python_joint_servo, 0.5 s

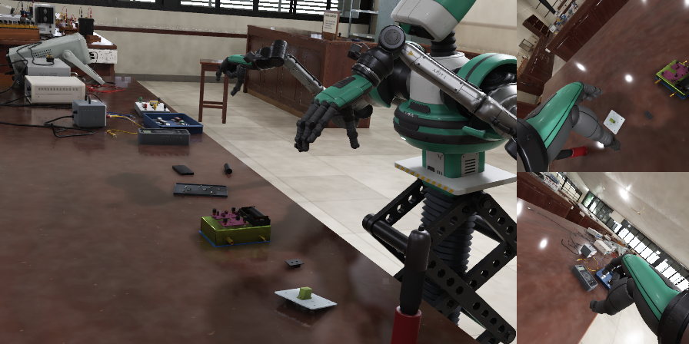R joints -2 55 37 124 8 -90 52, 432 -599 262, 24 -42 -87, 44 -76 49, 40, tips 15 9 125, 15 84 125, 7 43 75, -10 40 66, -22 40 59. L joints 70 67 -36 115 66 -90 37, 519 287 280, 0 1 -100, -100 0 0, 96, tips 15 12 123, 21 -106 124, 4 -106 125, -13 -107 122, -28 -104 102. Torso joints 205. Base. Camera 1100 1375 540, -36 -89 -26, -93 36 8
right.servo_j([-0.041, 0.967, 0.639, 2.168, 0.146, -1.574, 0.902])
right.gripper.move(0.040)
right.move_thumb(0.015, 0.009, 0.125)
right.move_index(0.015, 0.084, 0.125)
right.move_middle(0.007, 0.043, 0.075)
right.move_ring(-0.010, 0.040, 0.066)
right.move_little(-0.022, 0.040, 0.059)
left.servo_j([1.219, 1.171, -0.622, 2.009, 1.160, -1.563, 0.638])
left.gripper.move(0.096)
left.move_thumb(0.015, 0.012, 0.123)
left.move_index(0.021, -0.106, 0.124)
left.move_middle(0.004, -0.106, 0.125)
left.move_ring(-0.013, -0.107, 0.122)
left.move_little(-0.028, -0.104, 0.102)
torso.move(0.205)
base.move(0.000, 0.000, 0.000)

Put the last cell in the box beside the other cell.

right.servo_j([-0.040, 0.970, 0.635, 2.176, 0.140, -1.579, 0.908])
right.move_little(-0.021, 0.040, 0.059)
left.servo_j([1.214, 1.179, -0.619, 2.008, 1.164, -1.555, 0.633])
base.move(0.000, 0.001, 0.000)
